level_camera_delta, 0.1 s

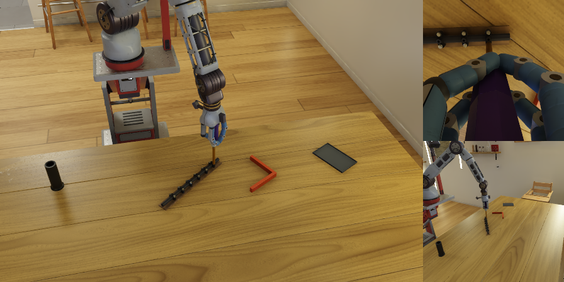R 18 979 1171, 7 100 2, 64 -6 77, 0, tips 21 0 143, 18 9 146, -18 4 143, -18 -5 145. Base. Camera 1125, 0 64 76, 100 -1 0

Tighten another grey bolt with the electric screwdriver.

R500505501500500500500t496518487i500464476m500472480r500533477
